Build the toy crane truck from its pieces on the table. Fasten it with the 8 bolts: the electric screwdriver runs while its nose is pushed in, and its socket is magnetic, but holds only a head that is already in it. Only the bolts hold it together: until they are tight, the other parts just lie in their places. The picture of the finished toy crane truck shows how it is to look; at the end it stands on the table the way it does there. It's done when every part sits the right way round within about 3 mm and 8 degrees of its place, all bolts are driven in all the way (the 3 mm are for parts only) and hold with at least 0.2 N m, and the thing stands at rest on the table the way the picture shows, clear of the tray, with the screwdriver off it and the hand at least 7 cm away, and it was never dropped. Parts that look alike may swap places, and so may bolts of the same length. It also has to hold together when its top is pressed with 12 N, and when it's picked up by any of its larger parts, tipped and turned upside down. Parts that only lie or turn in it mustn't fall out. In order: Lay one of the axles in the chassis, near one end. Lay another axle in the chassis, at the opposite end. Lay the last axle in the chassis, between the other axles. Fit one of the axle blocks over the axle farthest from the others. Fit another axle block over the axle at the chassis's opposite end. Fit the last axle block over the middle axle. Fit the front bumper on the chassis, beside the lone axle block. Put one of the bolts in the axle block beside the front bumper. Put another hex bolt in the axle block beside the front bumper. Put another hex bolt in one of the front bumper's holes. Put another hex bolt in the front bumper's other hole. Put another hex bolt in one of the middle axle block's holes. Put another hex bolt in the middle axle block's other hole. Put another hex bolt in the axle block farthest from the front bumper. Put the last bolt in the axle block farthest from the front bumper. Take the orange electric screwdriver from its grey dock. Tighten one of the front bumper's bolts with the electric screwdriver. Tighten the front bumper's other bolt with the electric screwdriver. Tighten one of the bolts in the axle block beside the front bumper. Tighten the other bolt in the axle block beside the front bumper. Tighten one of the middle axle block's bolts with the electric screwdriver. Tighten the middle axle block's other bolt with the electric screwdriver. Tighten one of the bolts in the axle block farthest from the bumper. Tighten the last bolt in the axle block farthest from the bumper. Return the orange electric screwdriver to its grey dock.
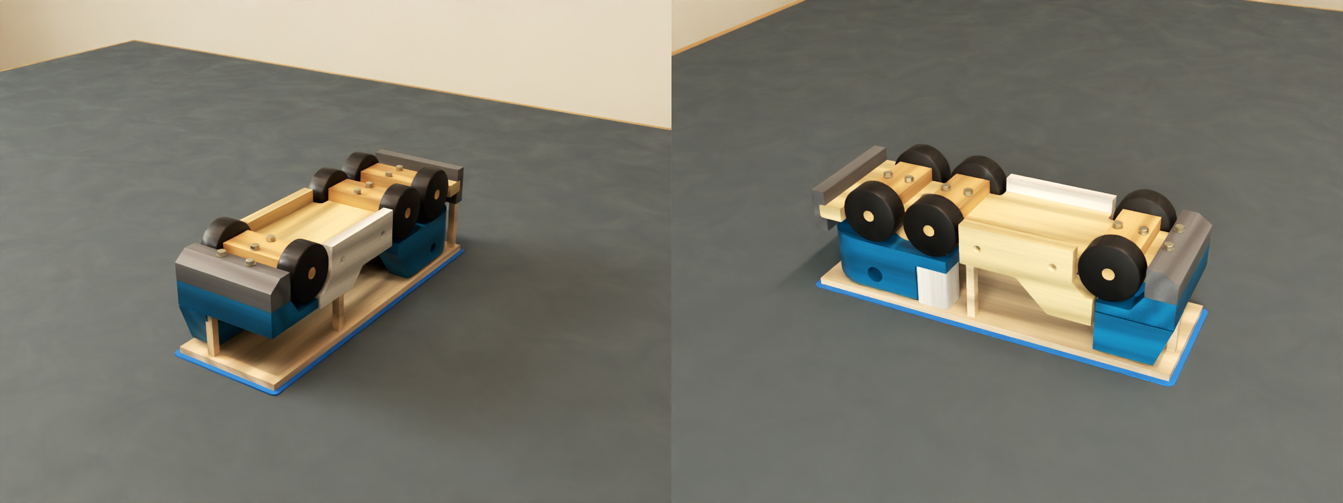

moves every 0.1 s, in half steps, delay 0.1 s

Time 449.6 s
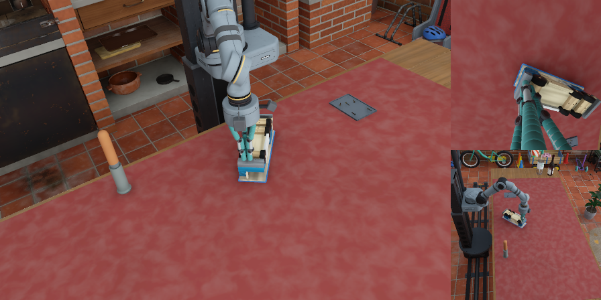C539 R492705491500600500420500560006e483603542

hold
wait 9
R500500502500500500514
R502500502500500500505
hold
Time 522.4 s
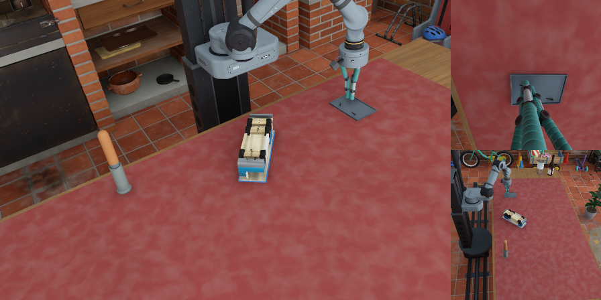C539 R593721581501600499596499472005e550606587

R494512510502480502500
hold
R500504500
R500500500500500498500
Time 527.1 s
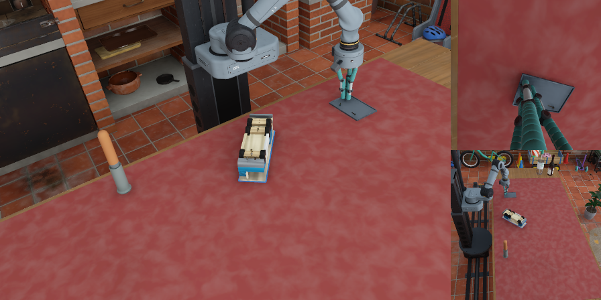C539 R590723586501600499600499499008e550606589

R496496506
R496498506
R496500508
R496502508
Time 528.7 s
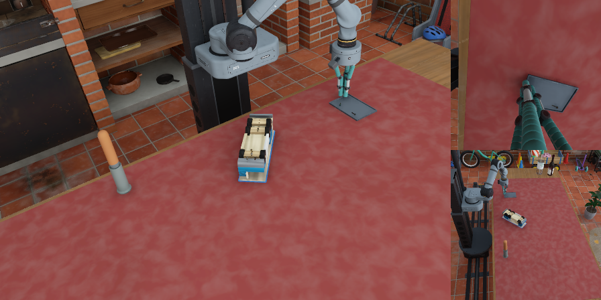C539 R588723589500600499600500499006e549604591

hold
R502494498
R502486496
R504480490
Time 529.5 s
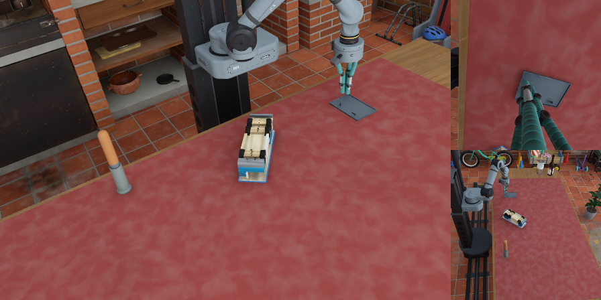C539 R589718586500600499600500499006e548603589

R500500500
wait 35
R496496492502506500500
R484486474502514500500
R471474451500526500500
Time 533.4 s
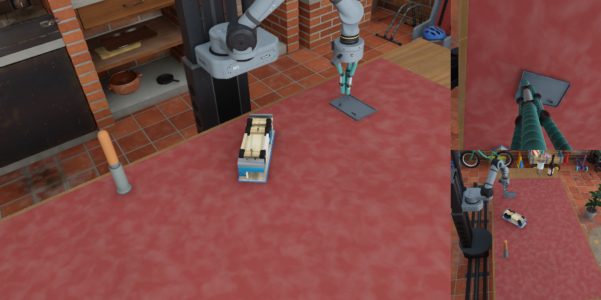C539 R589718586500600500600500497006e547602589

R463464433500536500500
R459460423502540500500
R454458419502542500500
R454458417500544500500
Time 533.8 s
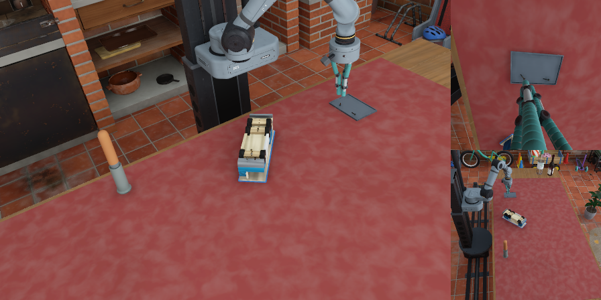C539 R581711572500600501596500473006e538598581

R452458419500544502500
R451460421500544502500
R447462425500546502500
R439466429500548502500
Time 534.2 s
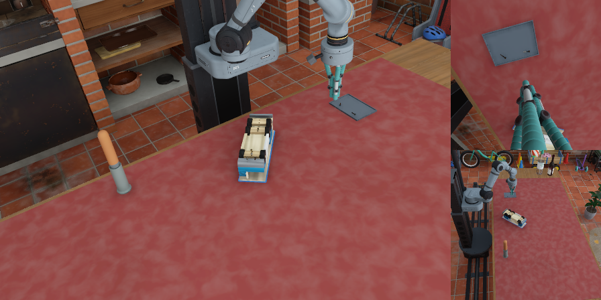C539 R571701554501600501582500442006e526594573

R431470433500550502500
R423476441500552502500
R415484450502552502500
R409492460502550502500
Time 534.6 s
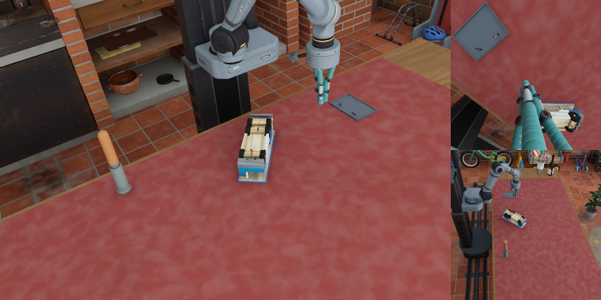C539 R556695540500600502554501416006e514591569

R401498470500550502500
R400502478500550502500
R400506486502548502500
R402510488502546502500
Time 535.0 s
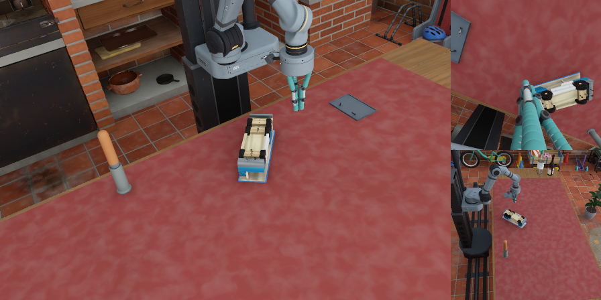C539 R534694533501600502518502402006e501588568

R404512492502546502500
R406514494502546502500
R414516494500542502500
R434522495500530504500
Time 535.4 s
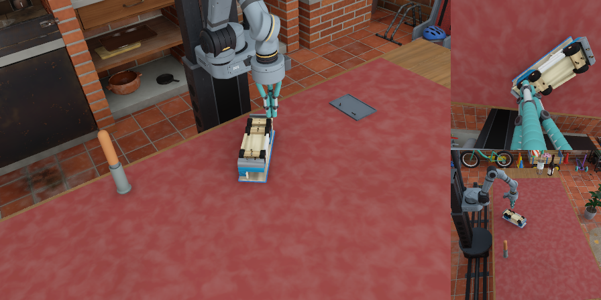C539 R513696530502600504482504402006e489587568

R468532499500516502500
R492532500e500512482
R500516500500500502500
R500502500
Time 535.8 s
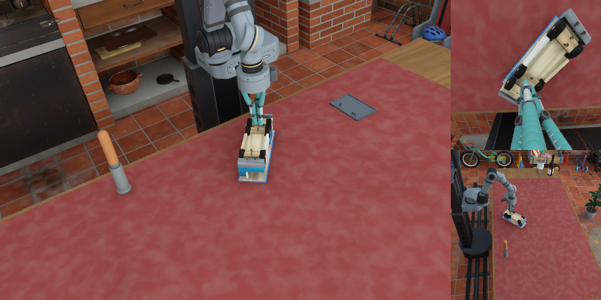C539 R504703530501600504467504406006e485588566

hold
hold
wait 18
R498500498
R496502496
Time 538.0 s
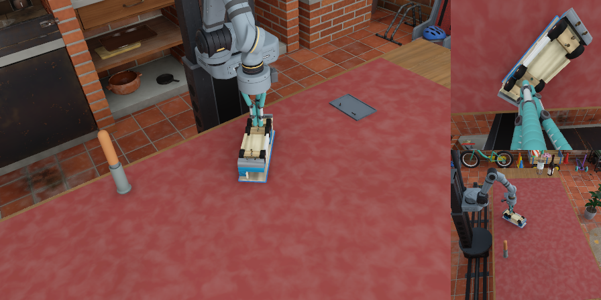C539 R504703530501600504468504405006e485588565

R496504496
R498504498
R500504500
hold
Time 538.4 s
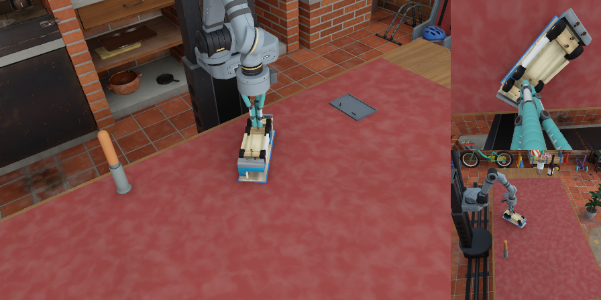C539 R503704529501600504468504405006e485588565

R500502500
R500504500
R500506500
R500500500
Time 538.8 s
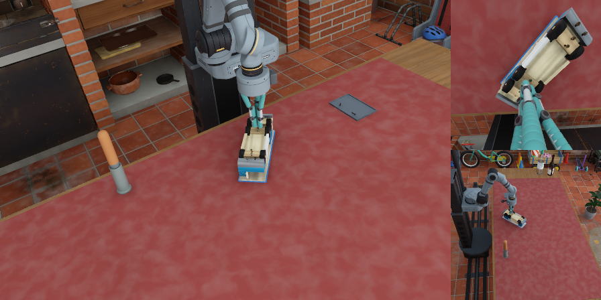C539 R503704529501600504468504405006e485589564

hold
hold
hold
hold
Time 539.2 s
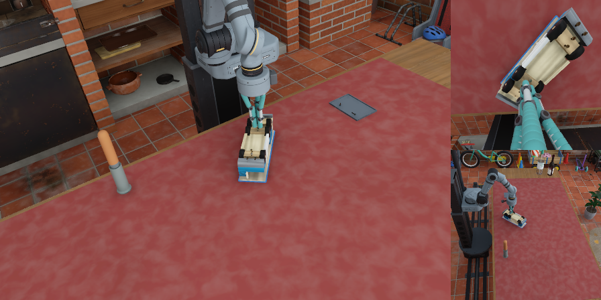C539 R503704529501600504468504405006e485589564

hold
hold
hold
hold
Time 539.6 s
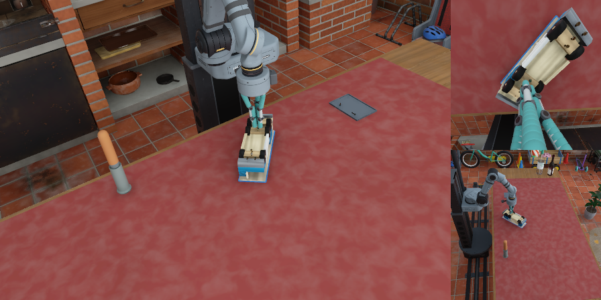C539 R503704529501600504468504405006e485589564

hold
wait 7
R500502500
R500502502
hold
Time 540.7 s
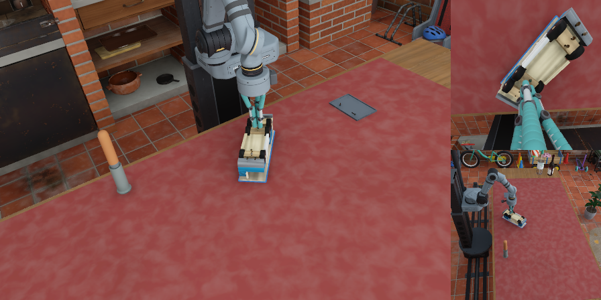C539 R503704529501600504468504405006e485589564

hold
R500504502
hold
R500502498
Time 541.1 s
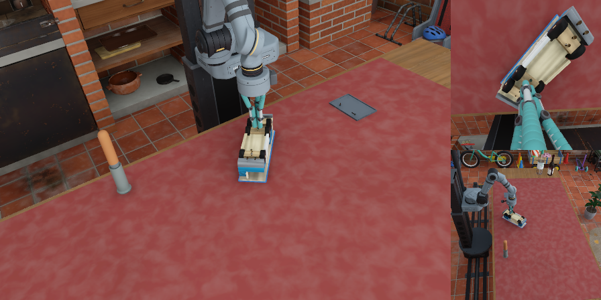C539 R503705530500600504468504405006e485589564

R500502498
R500504498
hold
R500502500
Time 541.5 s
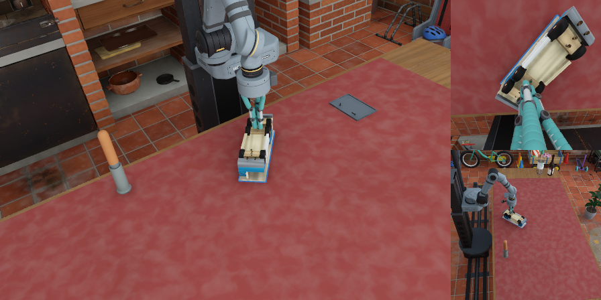C539 R503705529501600504468504405006e486589563

hold
hold
hold
R500500500500500500514
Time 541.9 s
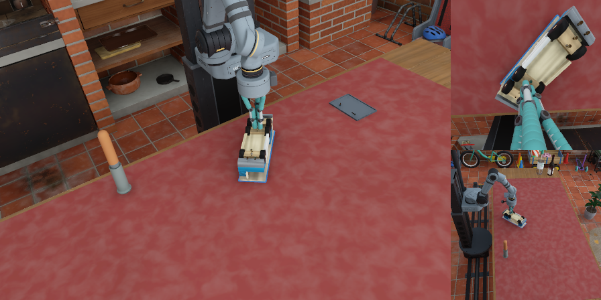C539 R503706529501600504468504405006e486589563

R500500500500500500505
hold
hold
hold
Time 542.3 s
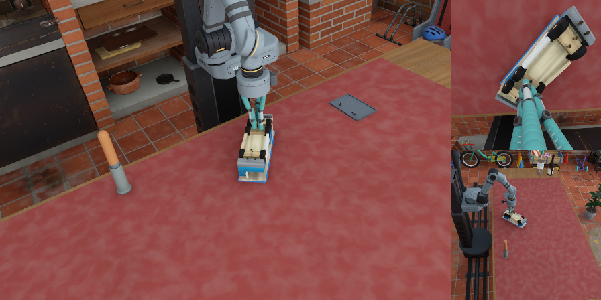C539 R503706529501600504468504405011e486589563

hold
hold
hold
hold
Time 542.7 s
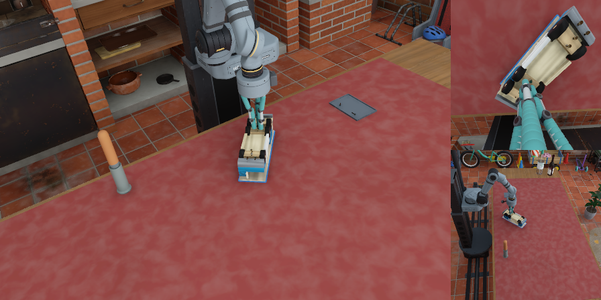C539 R503706529501600504468504405011e486589563

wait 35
R504484502500498500500
R510464506500496500500
R532464517500488500500
R561480533498476498500
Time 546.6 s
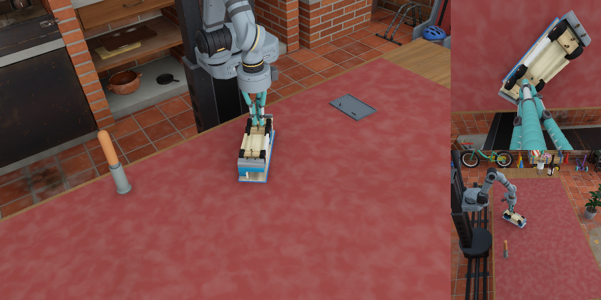C539 R505700530501600503470503405011e485588566

R581494543498466498500
R585498546500464500500
R585498548500464500500
R585500550500464498500
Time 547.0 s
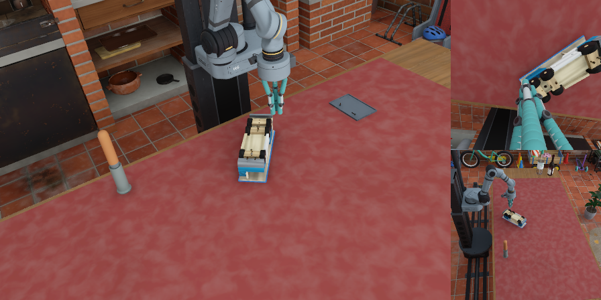C539 R522699540500600502495502400011e492586571

R587500550500464498500
R589500546498464498500
R589500546498464498500
R589500546500466498500
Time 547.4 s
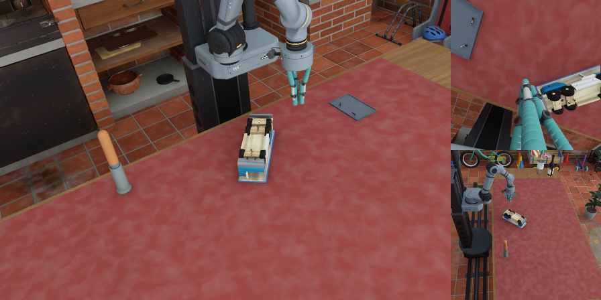C539 R542699550500600501522501403011e503586575

R589502548500466498500
R589506548500464498500
R589510548498466500500
R587516544498468500500
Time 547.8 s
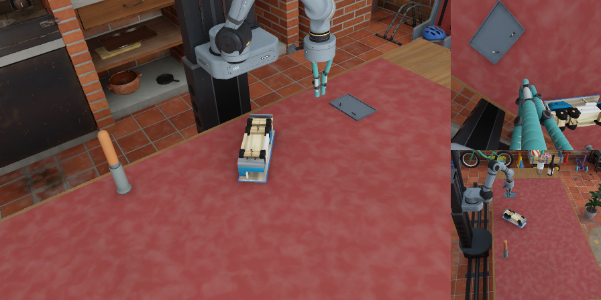C539 R561700561500600501548500412011e517588578

R583530540500472498500
R577542539500476498500
R565558533500486498500
R552572525500494498500
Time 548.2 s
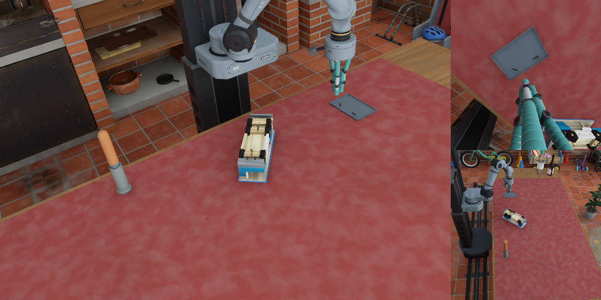C539 R579707570499600500564500423011e534594581

R536570517
R524554512
R512530506
hold
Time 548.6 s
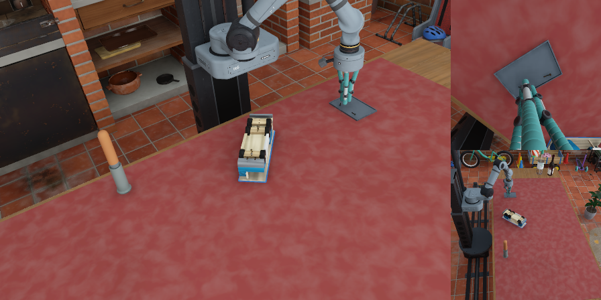C539 R586721574499600500565500424011e548602582

R500500498
R500500498500500498500
hold
hold
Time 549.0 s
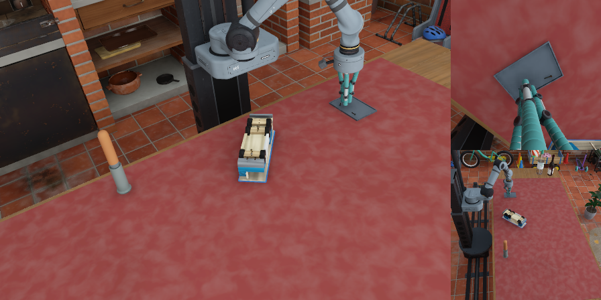C539 R587721574501600500565500424011e548603582

hold
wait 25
R496500500
R488502502
R480504506500502500500
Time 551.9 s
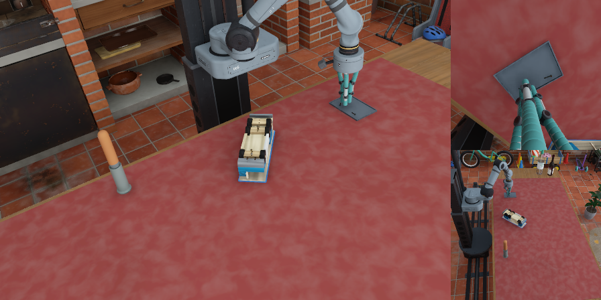C539 R586721574501600500565499424011e548603582

R478504506
R482504506
R490504504
R496506502
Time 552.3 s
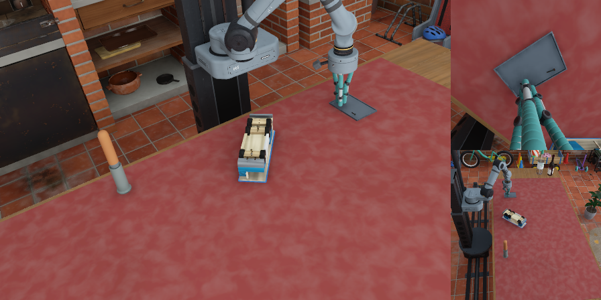C539 R582722575501600500565499424011e546602582

R498508500
R500510500
hold
R500504500500500500489
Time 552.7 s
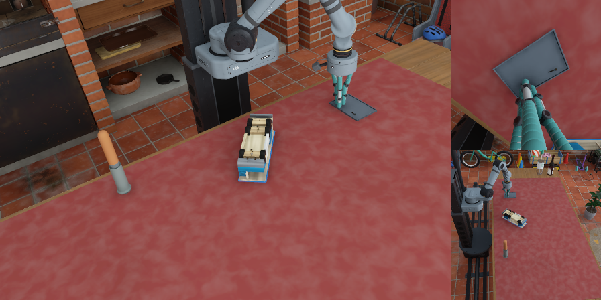C539 R582724575501600500564500424011e546603582

hold
hold
R500502502500500500500
hold
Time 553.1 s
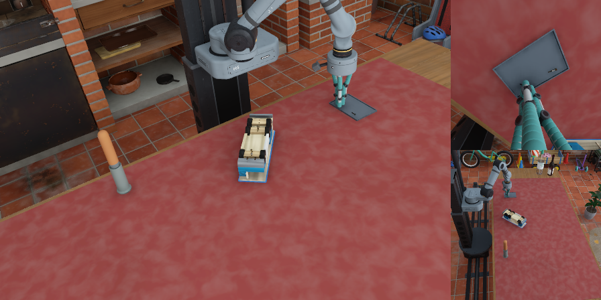C539 R582724575501600500564499424005e547603582

R500502500
hold
hold
hold
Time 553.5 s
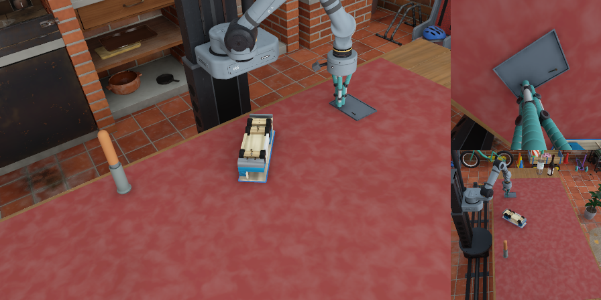C539 R582724575501600500564499424004e547603582

hold
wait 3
R502496502500490500500
R502486506500474500500
R502484510500454500500
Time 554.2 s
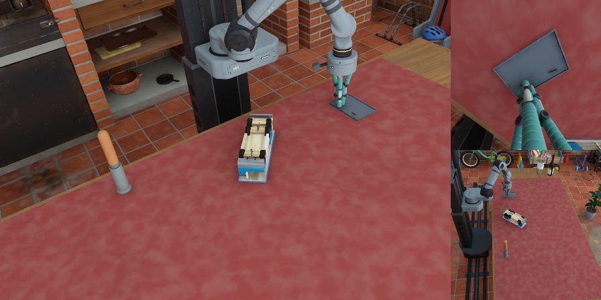C539 R582724576501600500567499426004e546603582

R502492514500434500500
R502498516500424500500
R502500516500422500500
R500504514500436500500
